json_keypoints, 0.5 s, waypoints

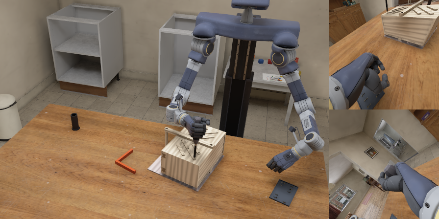R 608 -55 360, 0 100 6, 99 -1 12, 0, tips 35 64 103, 20 38 68, 5 36 68, -9 33 63, -22 31 61. L 460 242 87, -30 -30 -91, -71 70 0, 4, tips 18 -33 106, 18 -61 108, 7 -44 74, -10 -41 66, -22 -39 59. Base. Camera 1864 80 1230, -81 -23 -53, -28 96 2
{"right": {"points": [607.7, -174.7, 352.7, 597.6, -54.9, 358.8, 617.4, -55.0, 361.2], "thumb": [35.0, 63.9, 102.7], "index": [20.0, 37.8, 67.7], "middle": [5.4, 36.5, 67.6], "ring": [-9.2, 32.8, 63.2], "little": [-22.1, 31.1, 60.7]}, "left": {"points": [495.3, 278.3, 196.1, 451.3, 250.8, 87.2, 468.4, 233.8, 87.3], "thumb": [17.7, -33.0, 106.0], "index": [18.4, -60.6, 107.8], "middle": [6.6, -43.7, 74.0], "ring": [-9.5, -40.6, 66.0], "little": [-21.6, -39.4, 59.0]}, "base": [0.0, 0.0, 0.000]}

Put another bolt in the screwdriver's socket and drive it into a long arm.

{"right": {"points": [606.8, -172.7, 346.9, 596.5, -52.9, 352.7, 616.4, -53.0, 355.2], "thumb": [34.1, 64.4, 102.2], "index": [20.4, 44.7, 59.7], "middle": [5.1, 43.4, 59.8], "ring": [-10.4, 43.7, 53.1], "little": [-22.6, 41.0, 47.6]}, "left": {"points": [495.0, 278.9, 196.1, 450.9, 251.5, 87.2, 468.3, 234.2, 87.2], "thumb": [17.7, -32.1, 106.6], "index": [18.4, -60.6, 107.7], "middle": [6.6, -43.7, 74.2], "ring": [-9.6, -39.8, 65.5], "little": [-21.4, -39.4, 58.6]}, "base": [0.0, 0.8, 0.000]}
